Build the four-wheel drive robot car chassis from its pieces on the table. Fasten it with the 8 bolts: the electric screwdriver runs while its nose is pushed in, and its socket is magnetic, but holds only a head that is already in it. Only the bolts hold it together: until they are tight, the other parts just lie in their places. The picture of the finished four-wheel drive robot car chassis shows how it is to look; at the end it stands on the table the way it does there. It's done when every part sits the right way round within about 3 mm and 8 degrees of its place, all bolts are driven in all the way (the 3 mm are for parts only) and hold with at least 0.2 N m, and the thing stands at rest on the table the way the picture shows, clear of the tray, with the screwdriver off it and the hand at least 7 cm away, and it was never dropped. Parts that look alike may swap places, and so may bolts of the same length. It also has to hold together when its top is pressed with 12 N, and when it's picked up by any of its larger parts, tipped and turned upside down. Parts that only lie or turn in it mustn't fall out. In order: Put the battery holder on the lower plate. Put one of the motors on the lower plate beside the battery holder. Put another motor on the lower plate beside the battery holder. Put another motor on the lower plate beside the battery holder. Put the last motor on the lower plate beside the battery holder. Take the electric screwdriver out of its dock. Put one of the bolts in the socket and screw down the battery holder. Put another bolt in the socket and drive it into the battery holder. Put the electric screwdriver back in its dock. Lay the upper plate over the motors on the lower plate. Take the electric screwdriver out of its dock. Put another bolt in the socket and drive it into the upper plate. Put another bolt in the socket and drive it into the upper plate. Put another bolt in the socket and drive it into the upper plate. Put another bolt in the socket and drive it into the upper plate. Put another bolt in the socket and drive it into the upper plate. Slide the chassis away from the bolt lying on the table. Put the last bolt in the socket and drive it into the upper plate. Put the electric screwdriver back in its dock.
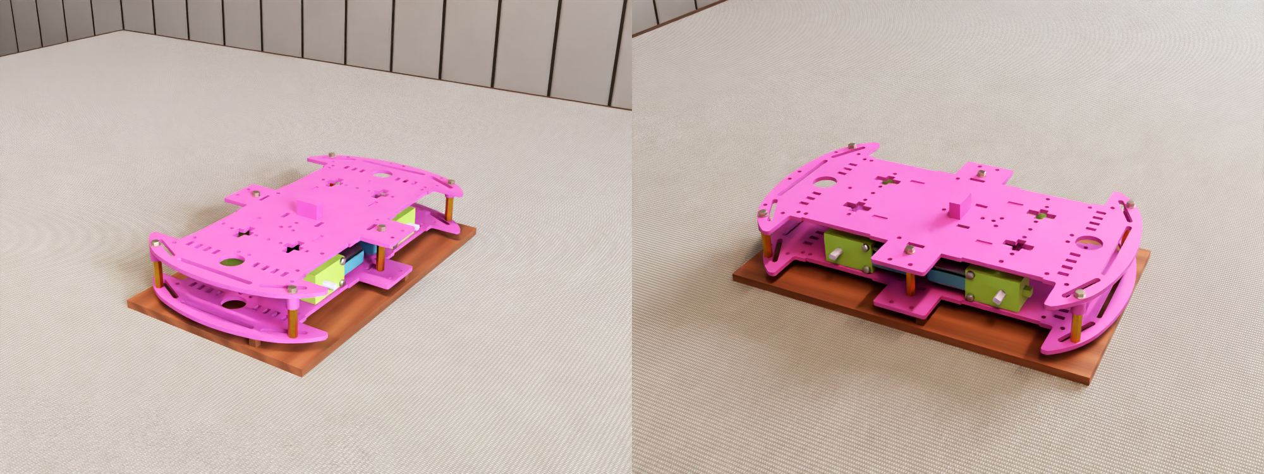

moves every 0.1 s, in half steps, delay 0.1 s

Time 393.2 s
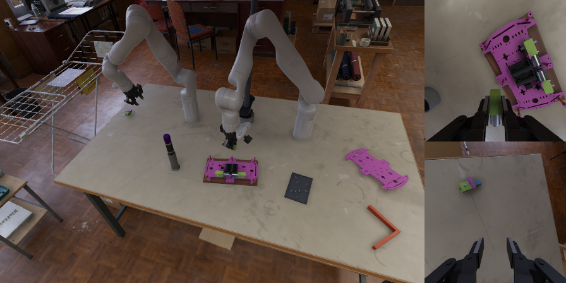C543 R370700563503591542557465574040e418572510 L512701455505598520447520418018e540580496

R397514534493452509497e457494556 L544526478473450492500
R398512529493452509500e459486580 L537536483477458494500
R408512524493452509500e465482596 L525544488484472495500
R415510516491452509500e471484599 L511542493492486499500
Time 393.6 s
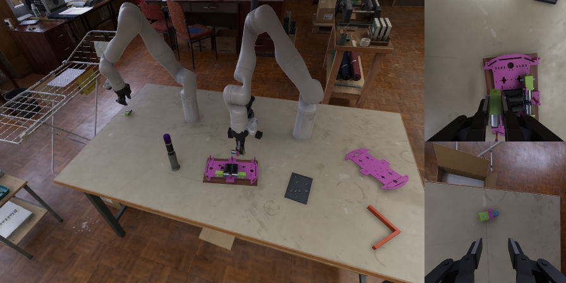C543 R348703570486592536531470590041e408572521 L521707451507600503481505402018e540580506

R423510513491454507500e473490601 L506540497
R433506510490456505500 L502532500
R442502507488456505500e486494606 L500522500498500500500
R450500507488456503500e492496613 L500516500
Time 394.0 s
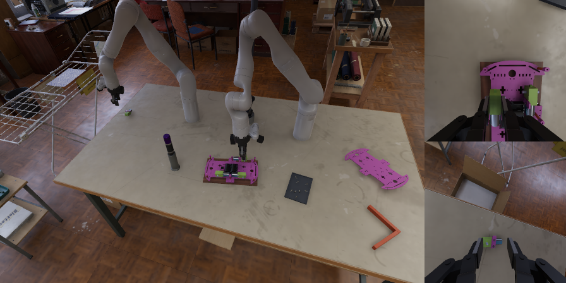C543 R332706573472593524501476597041e402570540 L523715451508600500487501401018e535585507

R457498508490458503500e497500617 L500512502
R468502503490458501500
R474502506488460501500e503510616
R482502506488460501500e507516622
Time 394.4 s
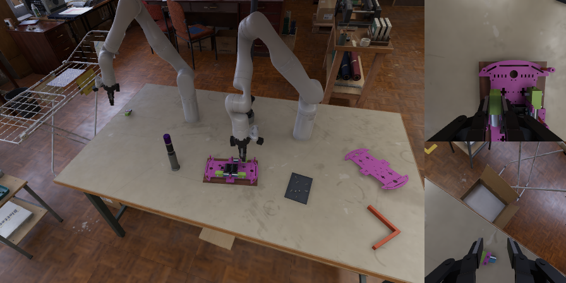C543 R322706574467594508471481594041e400570561 L523718451508600499487500401018e534586507

R491500507488458501500e513522625
R498502504488458499500e515528625
R503500510490456499500e520538629
R515502513490454497500e526548634
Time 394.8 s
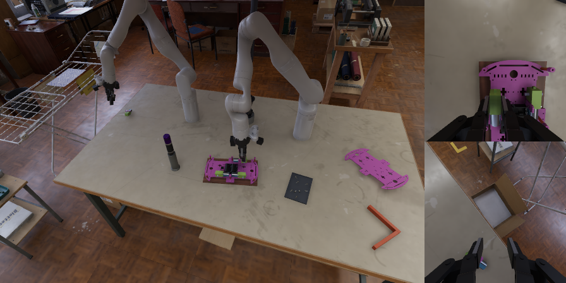C543 R320706574467594492445488582041e402574585 L523717451508600499487500401018e534586507

R526502518489452495500e531558638
R540506524488450495500e537576643
R553512531487444493500e542594647
R564522540489446493500e541608639
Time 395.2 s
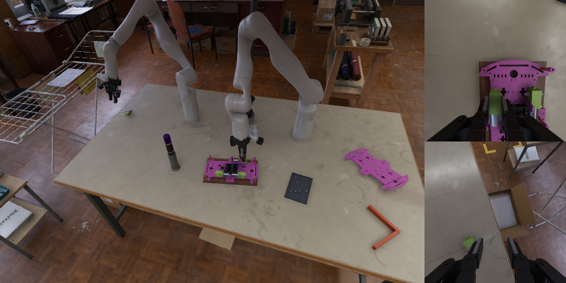C543 R325706577475594476419494559041e409585612 L523717451508600499487500401018e534586507

R566530540489450491500
R564538536491456493500
R550548520493466493500
R532554503497478494500
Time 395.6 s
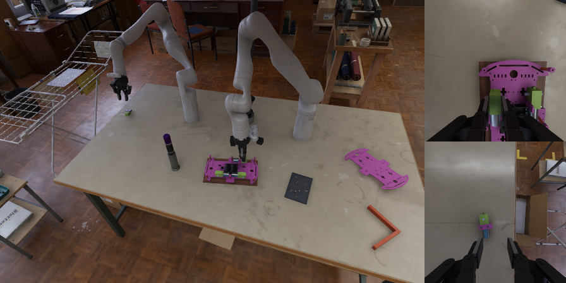C543 R338711585491593464404501527041e416603634 L523717451508600499487500401018e534586507

R516546495
R507530491500496498500e489522509
R500514496
hold
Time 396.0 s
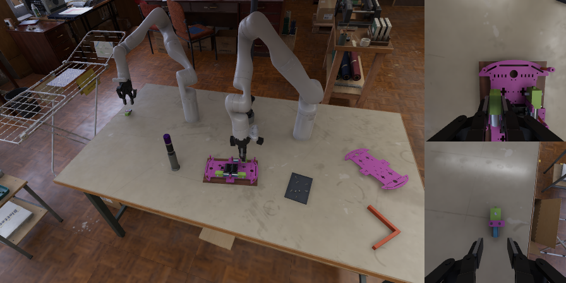C543 R343720585496592462401503517041e414610638 L523717451508600499487500401018e534586507

hold
hold
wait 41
L500502500
L498504500502500500500
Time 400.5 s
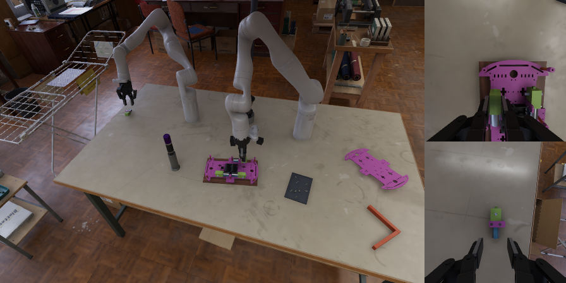C543 R343721585497592462401503516041e414611638 L523717451508600499487500401018e534586507

L498508500
L498510500502500498500
L498512502
L498510502
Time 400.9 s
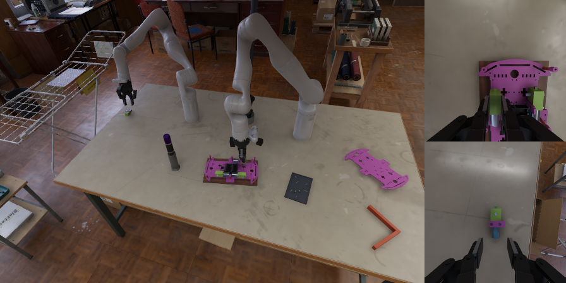C543 R343721585497592462401503516041e414611638 L522719451508600500487502401018e532587506

L498508500
L500506500
hold
L500502500
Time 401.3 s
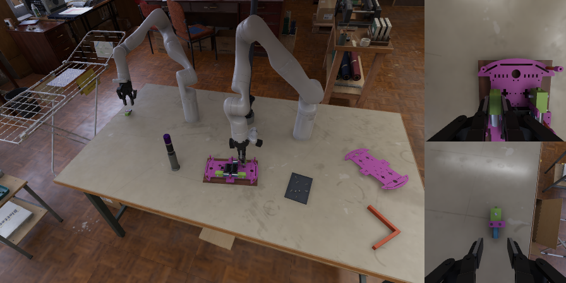C543 R343721585497592462401503516041e414611638 L522721451509600501487502401018e531588505

L500502498
hold
L500502496
L500502496
L500502496
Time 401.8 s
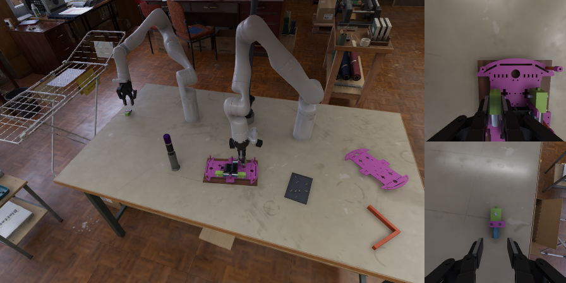C543 R343721585497592462401503516041e414611638 L522721451509600501487502401018e531588505

L500502496
hold
L498502498
L498502500
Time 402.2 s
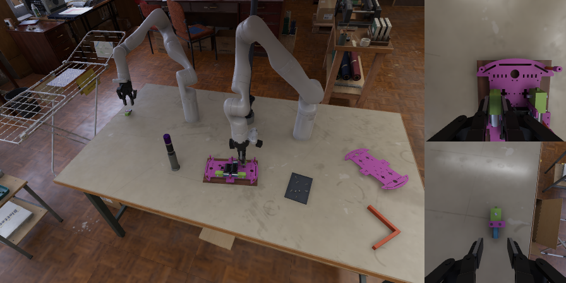C543 R343721585497592462401503516041e414611638 L522721450509600501487502401018e531588505

L498502500498500502500
L498502500500500504500
hold
L496500500500498504500
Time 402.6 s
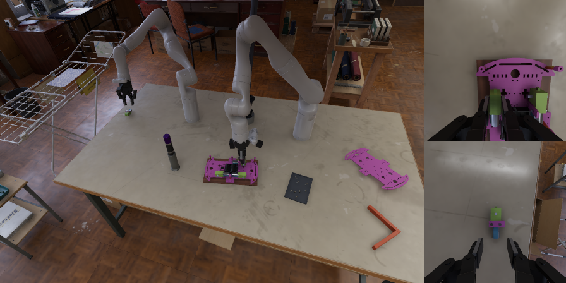C543 R343721585497592462401503516041e414611638 L522721450507600501487502401018e531588505

hold
L496500500501500506500
L498500500501502506500
L500500500501500506500
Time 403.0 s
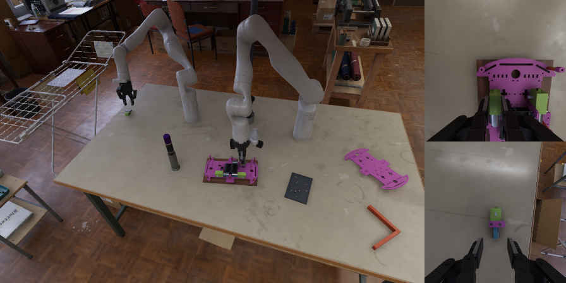C543 R343721585497592462401504516041e414611638 L522722451505600501488502401018e532587504

L502500500501500506500
L502500500501500506500
L504500500501500506500
L504502500
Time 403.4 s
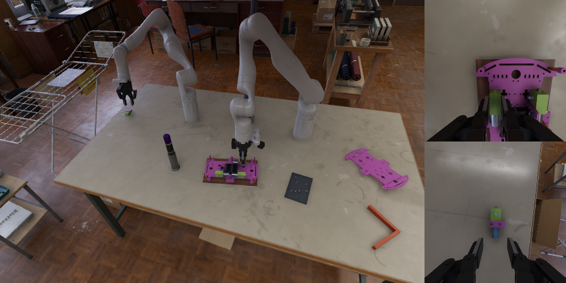C543 R343721585497592462401504516041e414611638 L522722451501600501487502401018e534585501

L502502498500500502500
hold
hold
L502502500500500500500
hold
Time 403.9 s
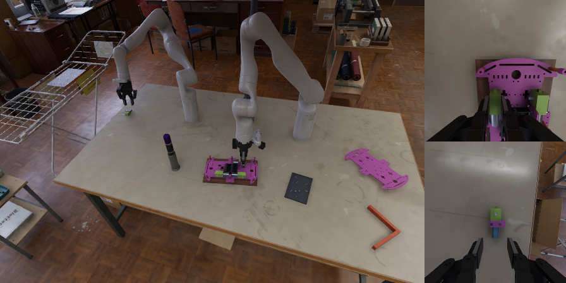C543 R343721585497592462401504516041e414611638 L523722450499600502487502401018e535584500

hold
hold
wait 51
R500502498500500500503 L500502500500500500514
R500510496498500500503 L500500500500500500510
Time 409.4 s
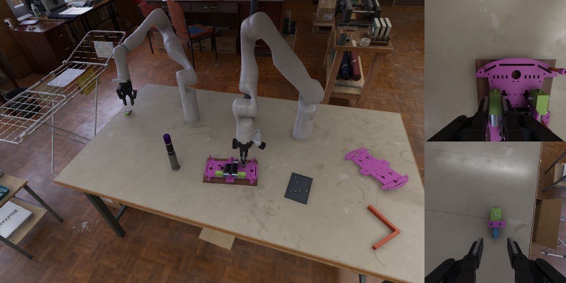C543 R343721585497592462401503516041e414611638 L523722450499600502487502401018e536584500

R499520492498502500491
R499532488498502500500
R497536484 L498498500
R499534488498500500500 L498486500
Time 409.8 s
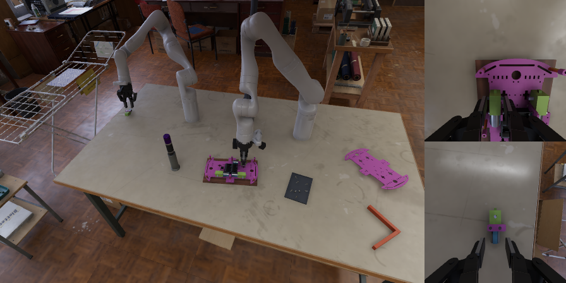C543 R342726583497592460402504517035e412613639 L523722450499600502487502401028e536584500

R497524490 L500470500
R502514496498502500500 L500452500e524480522
R500504496 L500444500500500500504
R500498502500500500503 L498460500
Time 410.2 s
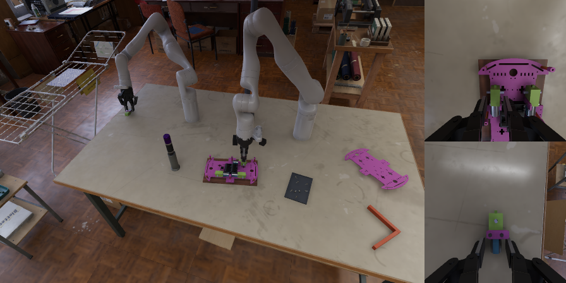C543 R342730581496591459402504518035e410616640 L523715450498600502487502401028e539581502

R500500500500500500503 L500484500
R498500500500500500497 L500500502502500498497
hold
hold
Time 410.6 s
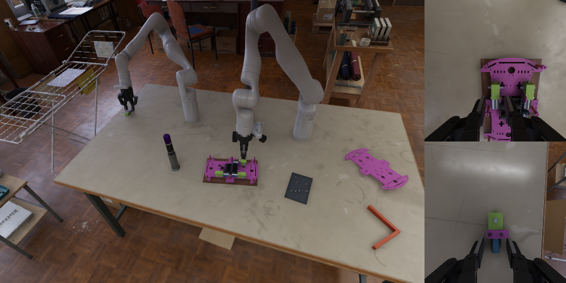C543 R342730581496591459402504518036e410616640 L523711451499600502487502401032e542579504

R500500500500500500477
hold
hold
hold
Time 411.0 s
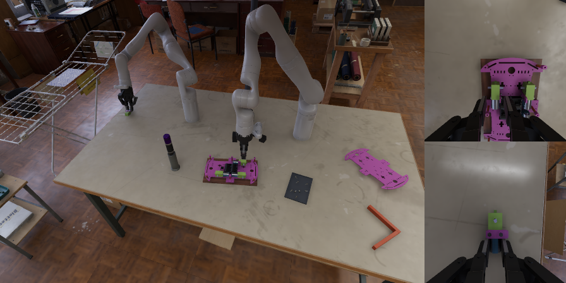C543 R342730581496591459402504517019e410616640 L523711451499600502487502401030e541579504

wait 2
R500498500
R500490500
R500476500
R498460500
R500452500
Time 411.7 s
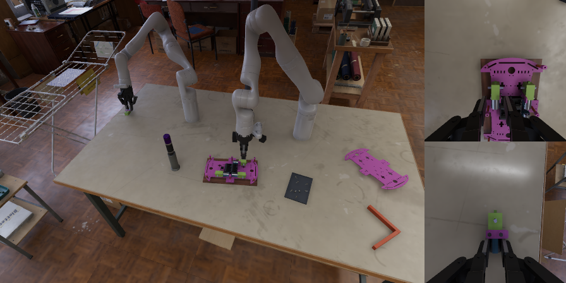C543 R342728581496591459402504517019e411615639 L523711451499600502487502401030e541579504

R500458500
R500470500
R500486500
hold
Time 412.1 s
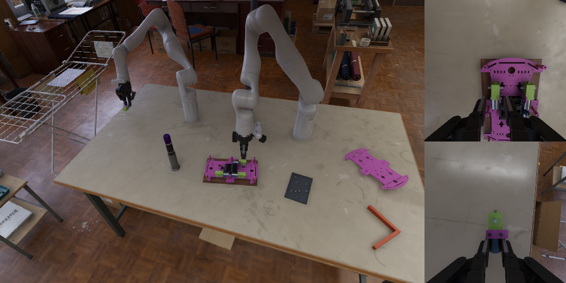C543 R342720581496591459402504518019e413610638 L523711451499600502487502401030e541579504

hold
hold
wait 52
R500498498
R495494490500498502500
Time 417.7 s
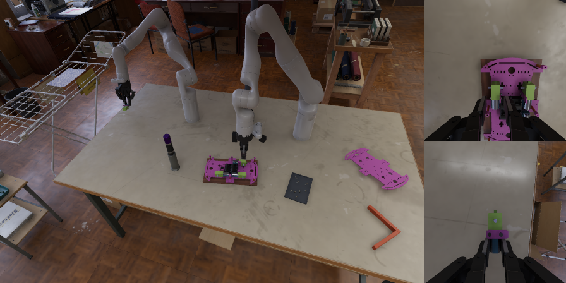C543 R342719581496591459402504518019e413610637 L523711451499600502487502401030e541579504

R490486479502496504500
R480476462504492504500
R473466446505488506500e467482471
R465458429505484508500
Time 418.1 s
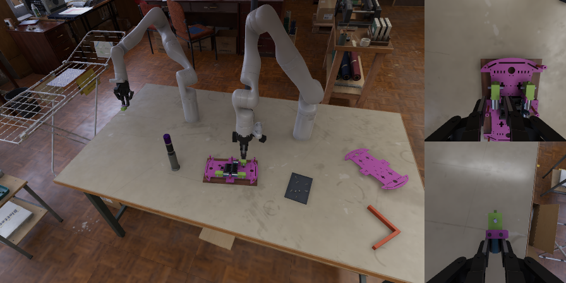C543 R340716577496592460401502515019e411607635 L523711450499600502487502401030e541579504

R462456415507482509500
R461462401507480509500
R462470397507480509500
R468482394505480512500e442486441
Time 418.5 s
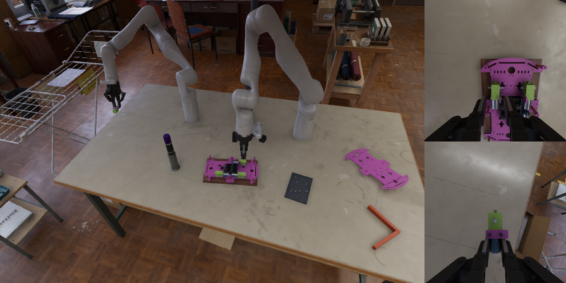C543 R332708559495593464400495502019e401602625 L523711451499600502487502401030e541579504

R474490390505480512500
R482498387505480512500
R486498387505480514500
R492500390503480512500
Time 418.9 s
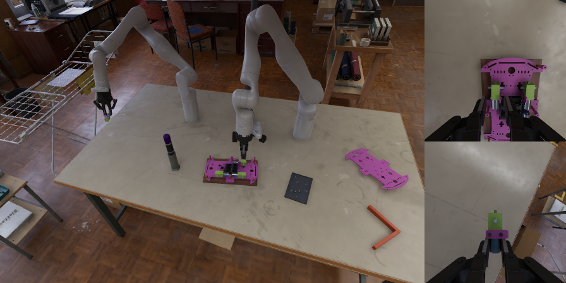C543 R327706536493594467402488487019e388598611 L523711451499600502487502401030e541579504

R498500388503480512500e456494432
R504498387503480512500
R510498385503480512500
R516498388501480514500
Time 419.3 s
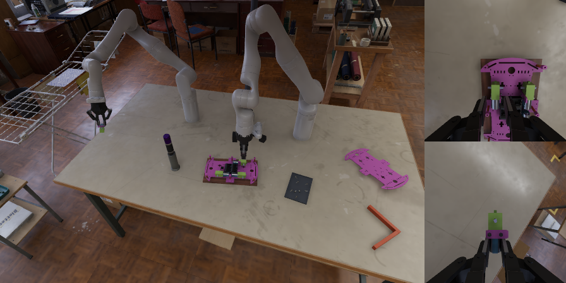C543 R326706512490594469406481472019e379597595 L523711451499600502487502401030e541579504

R520500388501480514500
R526500391501480512500
R530500393501480512500e483494421
R535498396501480512500
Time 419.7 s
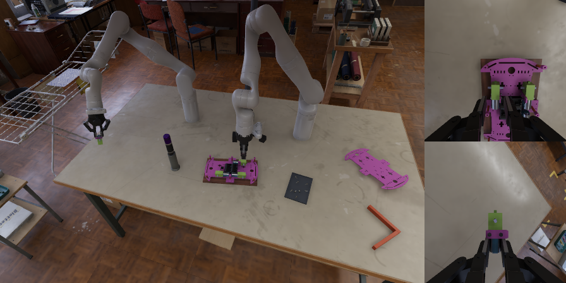C543 R330706489487594468413474458019e374594577 L523711451499600502487502401030e541579504

R543500396499480512500
R547498399499480512500
R553498401499480512500
R557498402499482512500
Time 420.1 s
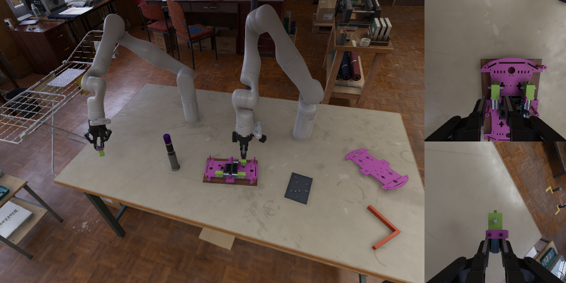C543 R338706467483593467423467446019e372592560 L523711451499600502487502401030e541579504

R562498404497482512500e513490419
R566498410497480512500
R568498413497480510500
R575498415497482510500
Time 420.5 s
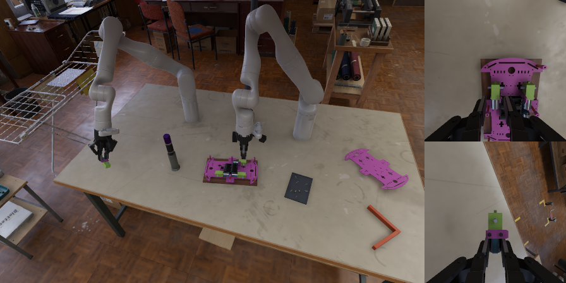C543 R351706447480591463434460436019e375590543 L523711451499600502487502401030e541579504

R577498419497482512500
R583498420497480512500e531494425
R585500424497482510500
R588500430497482510500
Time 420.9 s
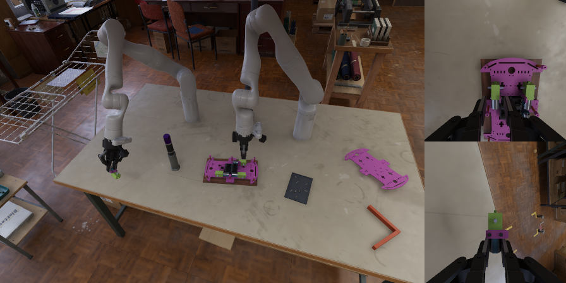C543 R367705429478588459447454429019e381588526 L523711451499600502487502401030e541579504

R592498433495482511500
R595496437495480511500
R597500443495480509500e537504442
R600498447493482509500
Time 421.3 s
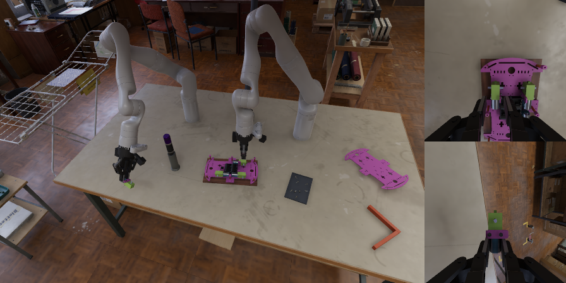C543 R386705414478586454461449424019e390587512 L523711451499600502487502401030e541579504

R602500451493482509500
R604498454495482511500e541508446
R605498460495482511500
R609494464493482509500
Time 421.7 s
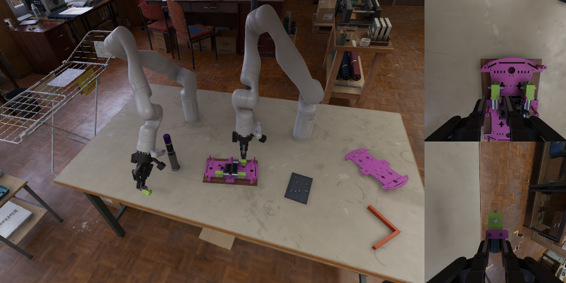C543 R408705404479582447475443422019e398588500 L523711451499600502487502401030e541579504

R610494468493482509500 L502500500
R608492474493482509500 L503494494502500502500
R613488480493482509500e547508462 L507484483506498503504
R611484486493482507500 L511470469512494503500
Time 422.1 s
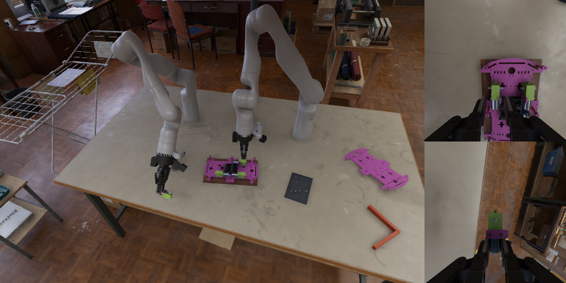C543 R431704397481578441489438422019e409590490 L523711450499600503487503401030e542579503

R610482490493482507500 L520460458518492504503
R610480494493482507500 L529446441523490508500
R612480500491482507500 L536438432527488512500
R611480504491482507500 L544432430529488513500
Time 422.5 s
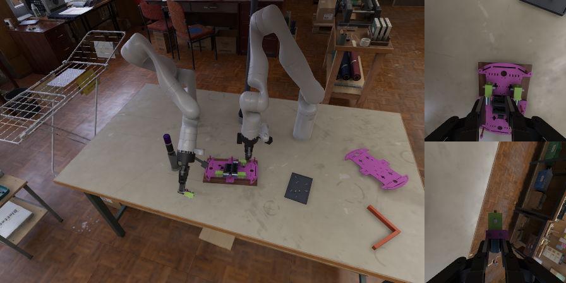C543 R454700394486574435503434425019e420590484 L527703442495599514492514401034e545577491

R611482506491482507500 L550432431528488516503
R609480510493482507500e556504481 L556434433524488518500
R610482516492482505500 L560436436522490520500
R610480520490482505500 L565436442520490522500
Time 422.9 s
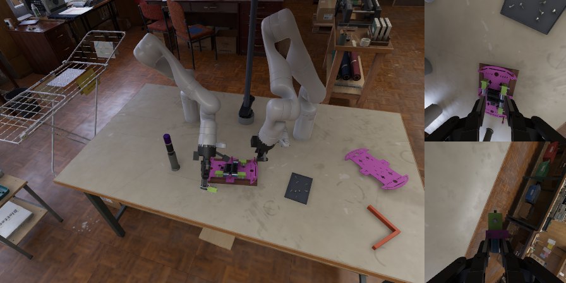C543 R478696396491569429516430430019e433590479 L537689428482594531498531405037e553576472

R611480524490484505500 L572436447518490522500
R609480530490484505500 L576438453516492523500e551510425
R605480533490482505500 L577444459514494523500
R606478539490482505500 L558472477512494521500
